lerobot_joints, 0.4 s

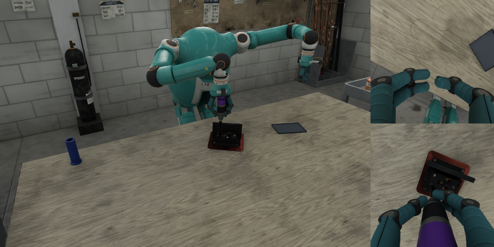R joints 89 54 -46 92 85 -107 -23, 529 -177 162, -5 3 -100, 21 98 2, 15, tips 0 -17 145, 12 8 144, -12 23 147. L joints 68 98 -39 109 -80 91 -28, 435 406 184, 0 0 -100, 49 -87 0, 7, tips 0 13 130, 12 -11 131, -12 -12 131. Torso joints 418. Base. Camera 1411 -722 664, -81 35 -47, 41 91 -3
{"right_j1.pos": 88.7, "right_j2.pos": 53.6, "right_j3.pos": -46.2, "right_j4.pos": 92.1, "right_j5.pos": 85.2, "right_j6.pos": -106.8, "right_j7.pos": -22.9, "right_grip.pos": 12, "right_thumb_x.pos": 0.0, "right_thumb_y.pos": -16.8, "right_thumb_z.pos": 145.0, "right_index_x.pos": 11.5, "right_index_y.pos": 8.2, "right_index_z.pos": 144.4, "right_middle_x.pos": -11.5, "right_middle_y.pos": 22.6, "right_middle_z.pos": 146.5, "left_j1.pos": 68.0, "left_j2.pos": 98.1, "left_j3.pos": -39.2, "left_j4.pos": 109.2, "left_j5.pos": -79.5, "left_j6.pos": 91.3, "left_j7.pos": -27.6, "left_grip.pos": 6, "left_thumb_x.pos": 0.0, "left_thumb_y.pos": 12.6, "left_thumb_z.pos": 129.5, "left_index_x.pos": 11.5, "left_index_y.pos": -11.4, "left_index_z.pos": 131.0, "left_middle_x.pos": -11.5, "left_middle_y.pos": -11.5, "left_middle_z.pos": 130.9, "t1.pos": 417.5, "forward.pos": 0.0, "left.pos": 0.0, "turn_left.pos": 0.0}

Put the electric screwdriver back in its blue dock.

{"right_j1.pos": 88.3, "right_j2.pos": 53.5, "right_j3.pos": -46.5, "right_j4.pos": 91.9, "right_j5.pos": 84.9, "right_j6.pos": -106.5, "right_j7.pos": -23.2, "right_grip.pos": 0, "right_thumb_x.pos": 0.0, "right_thumb_y.pos": -3.8, "right_thumb_z.pos": 140.0, "right_index_x.pos": 11.5, "right_index_y.pos": 5.0, "right_index_z.pos": 141.5, "right_middle_x.pos": -11.5, "right_middle_y.pos": -0.3, "right_middle_z.pos": 137.5, "left_j1.pos": 68.1, "left_j2.pos": 98.0, "left_j3.pos": -39.2, "left_j4.pos": 109.1, "left_j5.pos": -79.6, "left_j6.pos": 91.5, "left_j7.pos": -27.6, "left_grip.pos": 6, "left_thumb_x.pos": 0.0, "left_thumb_y.pos": 12.2, "left_thumb_z.pos": 129.7, "left_index_x.pos": 11.5, "left_index_y.pos": -11.5, "left_index_z.pos": 131.0, "left_middle_x.pos": -11.5, "left_middle_y.pos": -11.6, "left_middle_z.pos": 131.0, "t1.pos": 417.2, "forward.pos": 0.0, "left.pos": 0.0, "turn_left.pos": 0.0}
